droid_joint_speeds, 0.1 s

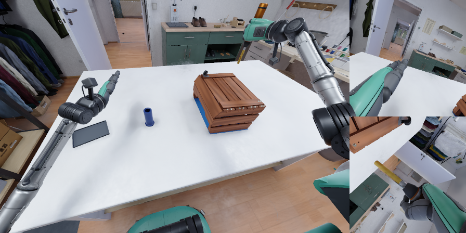R joints 73 55 -28 61 86 -38 -121, 746 -541 1112, 87 -49 -12, 47 87 -14, 0, tips 34 64 102, 20 39 66, 5 38 66, -10 34 62, -22 32 59. L joints 33 28 -25 108 30 -37 70, 625 58 933, 37 -81 -45, -93 -30 -21, 30, tips 56 -103 75, 27 -143 97, 4 -153 102, -17 -145 97, -40 -123 85. Torso joints 198. Base. Head -14 37. Camera 163 -21 1243, 65 -19 -74, -23 -97 4

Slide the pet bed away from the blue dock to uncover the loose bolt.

[0.00, -0.01, 0.03, -0.06, 0.06, -0.01, -0.08, 1.00, 0.000, 0.000, 0.000, 0.000, 0.000, 0.000, 0.000, 0.000, 0.000, 0.000, 0.000, 0.000, 0.000, 0.000, 0.000, 0.01, -0.04, -0.01, 0.00, -0.05, -0.03, 0.01, 0.68, 0.000, 0.000, 0.000, 0.000, 0.000, 0.000, 0.000, 0.000, 0.000, 0.000, 0.000, 0.000, 0.000, 0.000, 0.000, 0.000, 0.000, -0.025, 0.00, 0.00, 0.00]
